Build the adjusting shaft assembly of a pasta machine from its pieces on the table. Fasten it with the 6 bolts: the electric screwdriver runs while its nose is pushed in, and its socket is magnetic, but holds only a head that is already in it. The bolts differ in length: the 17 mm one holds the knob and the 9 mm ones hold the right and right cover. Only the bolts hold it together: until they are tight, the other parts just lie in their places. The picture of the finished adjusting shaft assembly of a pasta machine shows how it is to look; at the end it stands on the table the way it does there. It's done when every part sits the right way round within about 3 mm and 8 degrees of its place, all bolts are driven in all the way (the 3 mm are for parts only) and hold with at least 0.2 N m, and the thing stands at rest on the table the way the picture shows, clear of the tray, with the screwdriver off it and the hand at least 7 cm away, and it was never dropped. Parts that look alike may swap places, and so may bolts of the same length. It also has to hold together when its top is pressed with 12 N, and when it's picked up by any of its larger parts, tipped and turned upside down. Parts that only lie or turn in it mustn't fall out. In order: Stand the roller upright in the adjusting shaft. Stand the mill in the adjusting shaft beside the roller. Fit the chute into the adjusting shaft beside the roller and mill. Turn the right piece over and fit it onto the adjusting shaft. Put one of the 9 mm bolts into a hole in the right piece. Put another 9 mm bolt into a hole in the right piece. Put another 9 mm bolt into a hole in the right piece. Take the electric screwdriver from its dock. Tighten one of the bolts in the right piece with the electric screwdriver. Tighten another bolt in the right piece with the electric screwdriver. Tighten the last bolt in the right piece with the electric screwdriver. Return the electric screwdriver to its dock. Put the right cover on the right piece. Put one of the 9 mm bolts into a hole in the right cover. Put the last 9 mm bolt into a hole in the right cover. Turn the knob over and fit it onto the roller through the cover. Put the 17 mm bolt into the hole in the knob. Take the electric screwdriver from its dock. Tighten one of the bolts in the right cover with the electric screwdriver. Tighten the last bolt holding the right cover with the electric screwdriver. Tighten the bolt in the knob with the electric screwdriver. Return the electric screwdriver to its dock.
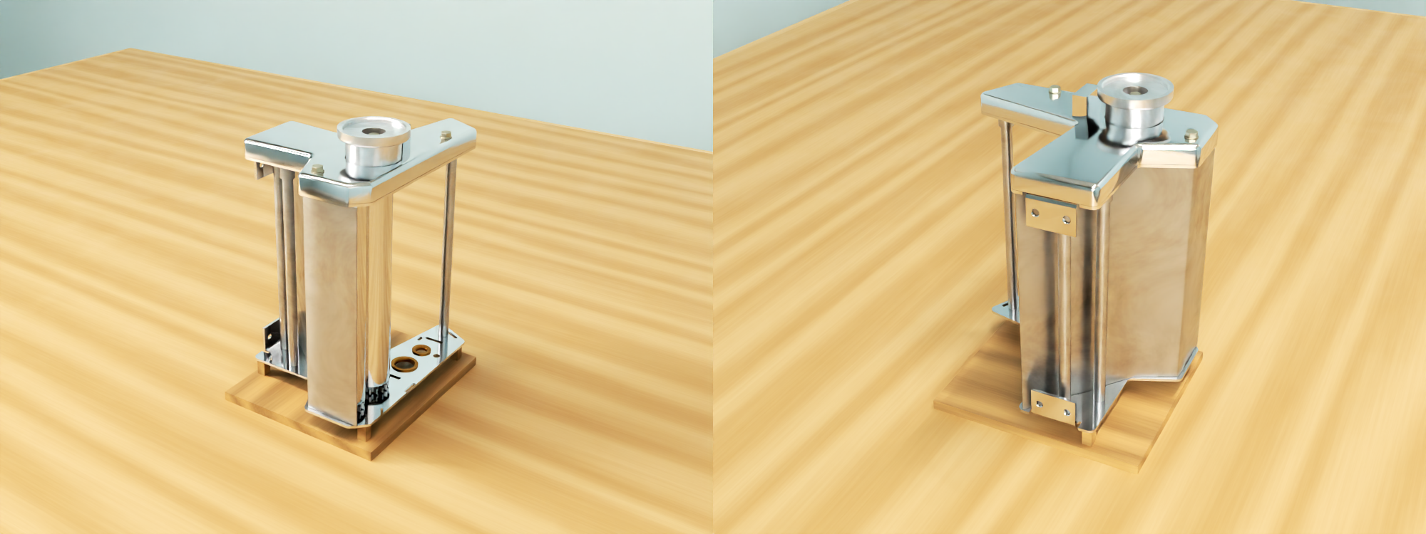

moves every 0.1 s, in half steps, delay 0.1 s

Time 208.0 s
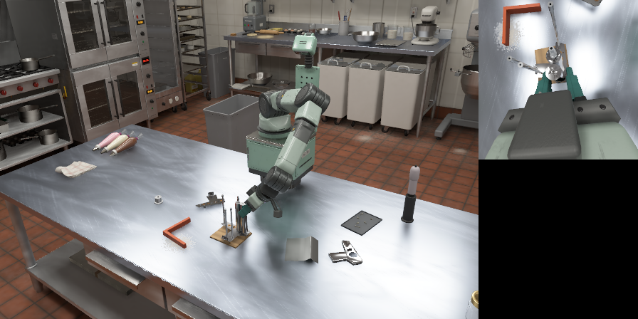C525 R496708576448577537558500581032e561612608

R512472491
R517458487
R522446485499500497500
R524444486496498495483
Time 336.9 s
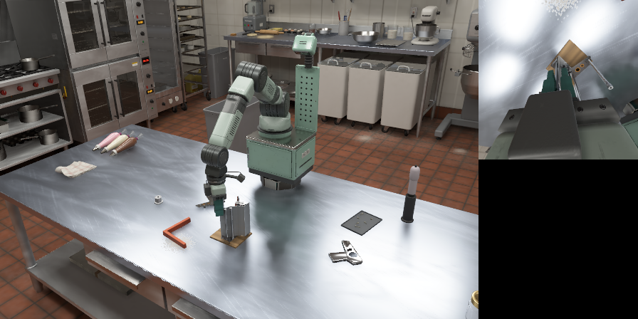C525 R473703568500600500477500597009e507590619

hold
R498496499
R500490500
R499482502
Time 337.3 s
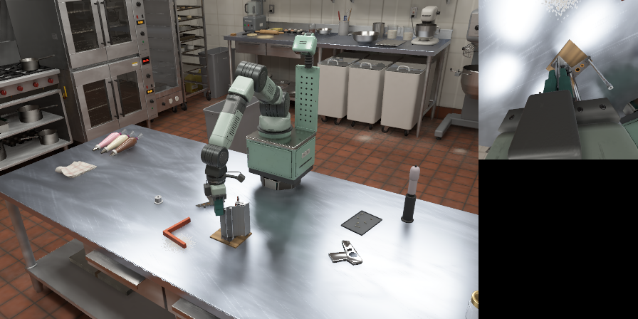C525 R473703568500600500478500597009e507590619

R499470502
R502460501500502500505
R508456502500508500500
R513460505501514498500
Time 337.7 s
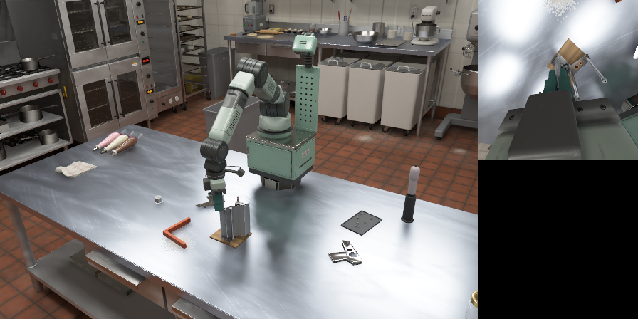C525 R473697568500600500478500598009e508587621

R519472506503522499500
R525480509503528499497
R526490510503532499500
R528494511503534499500
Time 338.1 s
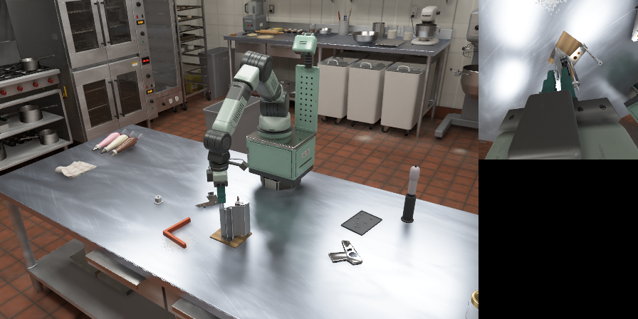C525 R477690570500600501494499600012e513582623

R530496512503534499500
R532496512503534499500
R532496512500536500500
R532496512499534502500
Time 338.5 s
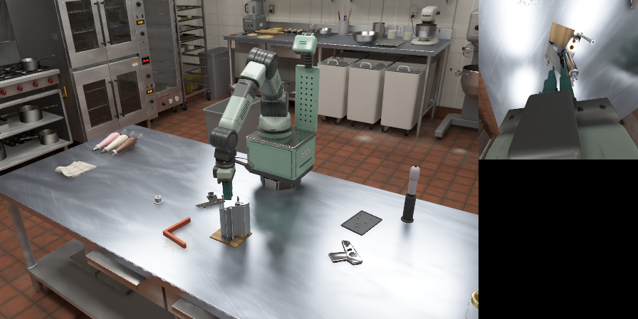C525 R483689572501600503519497598011e518580624

R530496512499534502500
R531496511499534502500
R529498510499532502500
R528504511499528502500
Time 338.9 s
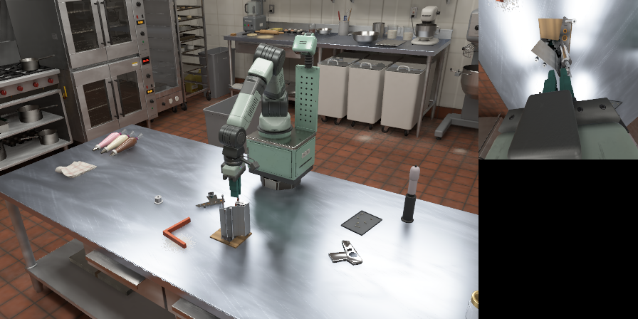C525 R490688575501600501544498590011e525576626

R520510509499520502500
R513512505497514501500
R506512501
R502510501500502500500
